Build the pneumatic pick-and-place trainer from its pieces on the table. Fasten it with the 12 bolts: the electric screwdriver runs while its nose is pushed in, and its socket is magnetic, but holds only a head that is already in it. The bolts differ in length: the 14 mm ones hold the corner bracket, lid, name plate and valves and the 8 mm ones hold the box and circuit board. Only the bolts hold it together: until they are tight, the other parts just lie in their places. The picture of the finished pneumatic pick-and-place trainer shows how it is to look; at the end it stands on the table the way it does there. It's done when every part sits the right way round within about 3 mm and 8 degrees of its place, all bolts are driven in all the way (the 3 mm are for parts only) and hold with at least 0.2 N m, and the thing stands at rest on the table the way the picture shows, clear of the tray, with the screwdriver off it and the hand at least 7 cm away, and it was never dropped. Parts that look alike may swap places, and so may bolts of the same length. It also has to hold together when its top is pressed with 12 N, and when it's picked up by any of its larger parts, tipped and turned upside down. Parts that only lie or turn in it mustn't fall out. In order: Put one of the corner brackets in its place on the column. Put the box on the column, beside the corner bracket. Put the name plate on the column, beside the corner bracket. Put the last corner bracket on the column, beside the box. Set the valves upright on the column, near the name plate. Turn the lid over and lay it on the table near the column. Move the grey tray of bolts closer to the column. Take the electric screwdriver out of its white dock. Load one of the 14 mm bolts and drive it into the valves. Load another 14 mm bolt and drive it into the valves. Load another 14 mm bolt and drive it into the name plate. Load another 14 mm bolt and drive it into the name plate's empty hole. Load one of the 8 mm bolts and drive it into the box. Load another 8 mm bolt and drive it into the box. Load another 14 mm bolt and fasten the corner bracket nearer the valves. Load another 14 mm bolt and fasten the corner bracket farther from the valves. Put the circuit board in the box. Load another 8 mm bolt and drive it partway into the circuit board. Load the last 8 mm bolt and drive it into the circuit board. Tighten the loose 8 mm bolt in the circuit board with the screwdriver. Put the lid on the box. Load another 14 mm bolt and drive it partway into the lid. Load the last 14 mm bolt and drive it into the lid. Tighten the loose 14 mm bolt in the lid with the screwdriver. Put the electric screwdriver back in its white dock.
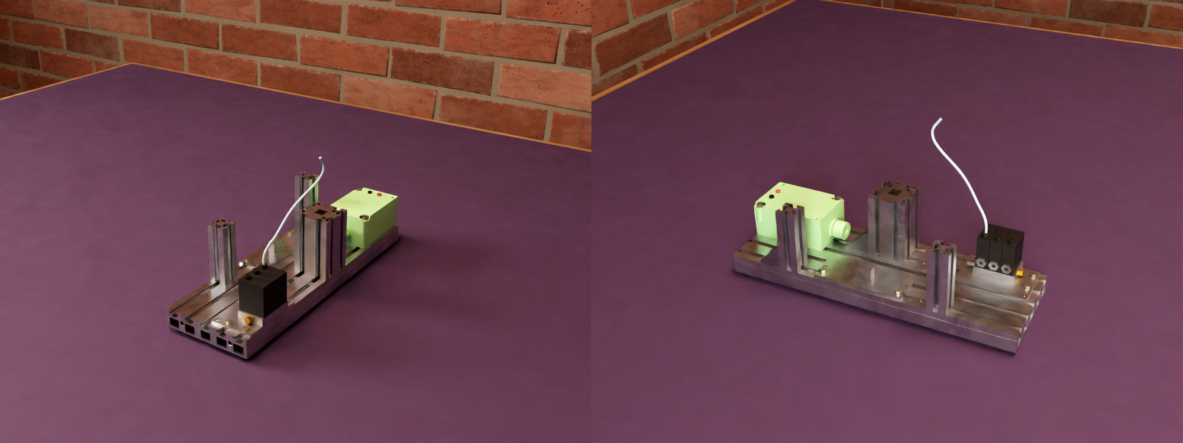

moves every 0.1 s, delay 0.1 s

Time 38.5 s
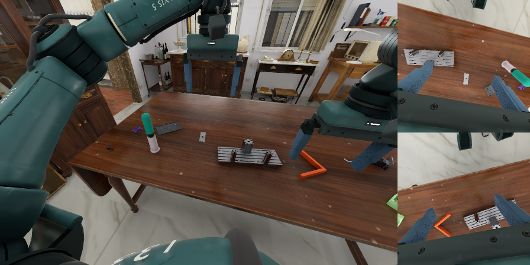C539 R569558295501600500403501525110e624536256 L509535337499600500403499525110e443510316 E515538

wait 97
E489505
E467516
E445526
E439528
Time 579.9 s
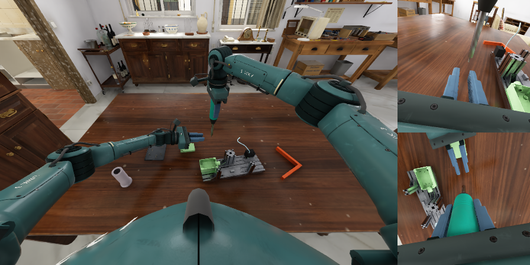C546 R518586361500600500480500598037e573539308 L502624362593530522522502402011e413570295 E500545

R524487467499506500500 L450507497498509535500
R527484463499506500500 L447508498498509537500
R528483460499506500500 L444507498498509538500
R529483460499507500500 L444506498497509539500e513454510
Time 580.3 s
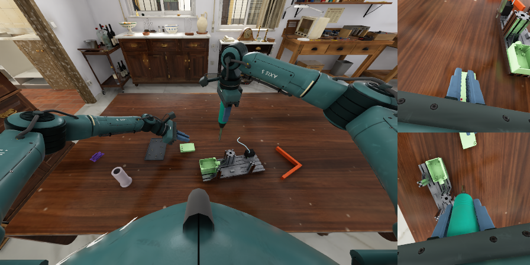C546 R528581347499600500487500599037e591538302 L481627361569572510507507401010e411544302 E500545

R528485460499507500500 L444505498497509538500e514468507
R528489460499507500500 L446505499497509537503e515479506
R527496460499508500500 L452505500498508533500e514489505
R524507464499509500500 L462508500499506527500e512500505
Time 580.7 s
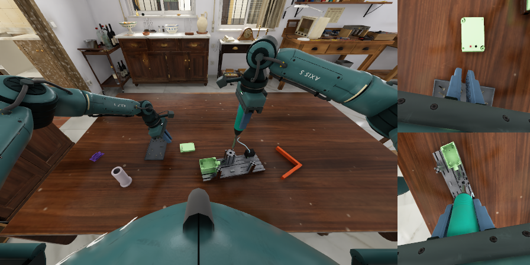C546 R540577331499600499498501600037e606539293 L458630361524597501492503400013e416536304 E500545

R519520473499508500500 L474512500499504519496
R513525482500506500500 L485510501499503511500e505510502
R507531490499504499500 L494510499
R503529497 L498507500
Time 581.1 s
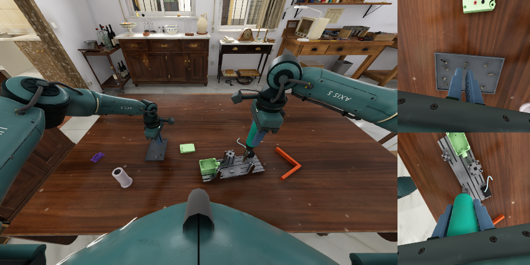C546 R547585321499600499508501600037e613543286 L448633361501600499486499401008e418538305 E500545

R501523500 Le499504500
R501517500e502505497
R500510499 L500500499500500501500e499501500
R499504500e501499499
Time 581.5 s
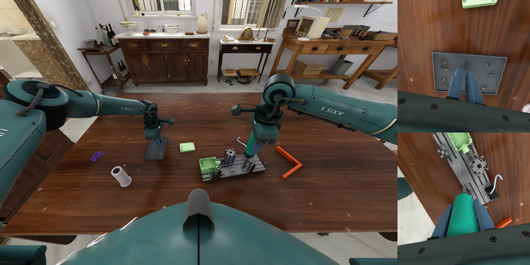C546 R548595320500600499509501600037e614547285 L448634361501600499486499401008e418539305 E500545

R500502499500500500500 L500502499500500500500
hold
hold
hold
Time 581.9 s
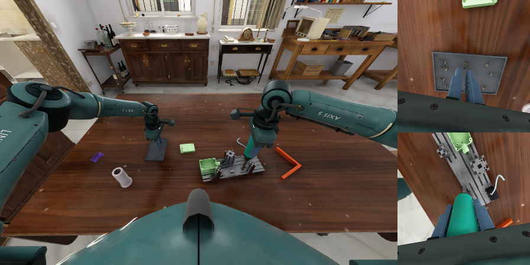C546 R548596320500600499509501600037e614547285 L448635360500600499486499401008e418539305 E500545

hold
L500499500
hold
hold
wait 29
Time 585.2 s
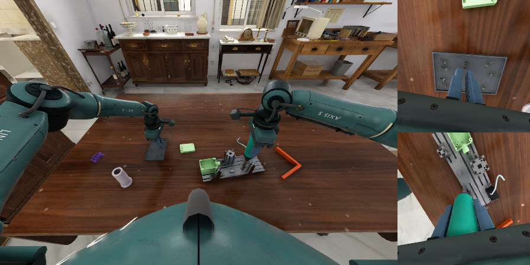C546 R548596320500600499509501600037e614546285 L448635361500600499486499401008e418539305 E500545

hold
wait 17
R500500500
R499501500
R499503500
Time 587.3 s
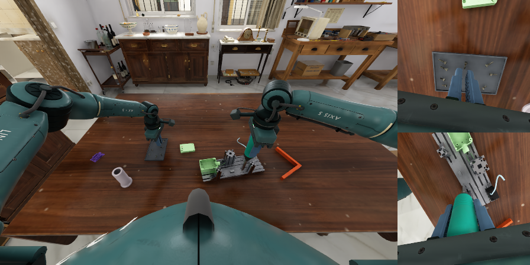C546 R548596320500600499509501600037e614547285 L448635361500600499486499401008e418539305 E500545

R499504500
R500504500
R500502500
R500501500
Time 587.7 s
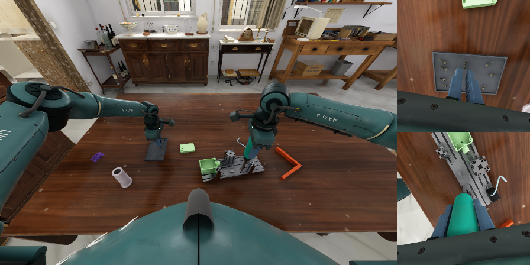C546 R547598320500600499509501600037e614548285 L448635361500600499486499401008e418539305 E500545

hold
R500500499
R500500500
R500500500
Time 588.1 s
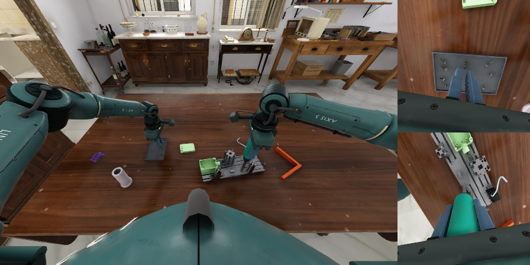C546 R547599320500600499509501600037e614548285 L448635361500600499486499401008e418539305 E500545

R500500500
hold
R500500500
R500500500
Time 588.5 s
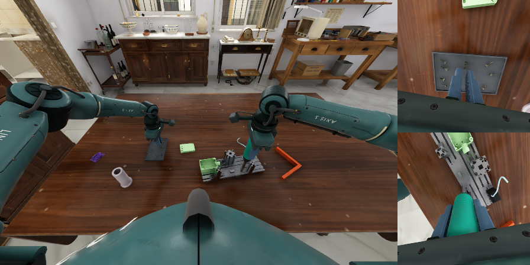C546 R547599320500600499509501600037e614548285 L448635361500600499486499401008e418539305 E500545

R500500500
R500501500
R500501500
R500502500
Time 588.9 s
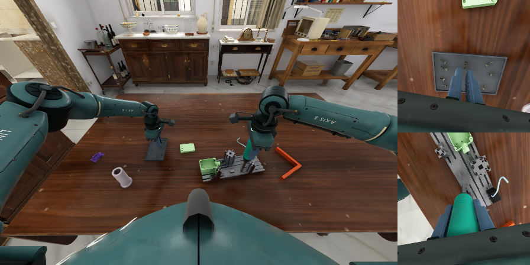C546 R547600320500600499509501600037e614548285 L448635361500600499486499401008e418539305 E500545

R500502500
R500502500
R500501500
R500501499
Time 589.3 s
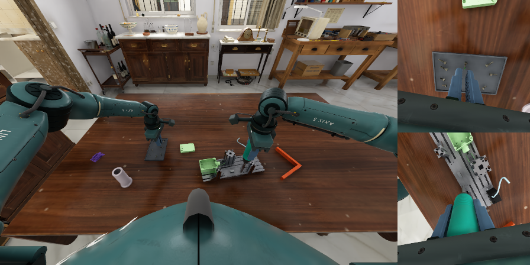C546 R547601320500600499509501600037e614549285 L448635361500600499486499401008e418539305 E500545

R500501500
R500499500
hold
hold
hold
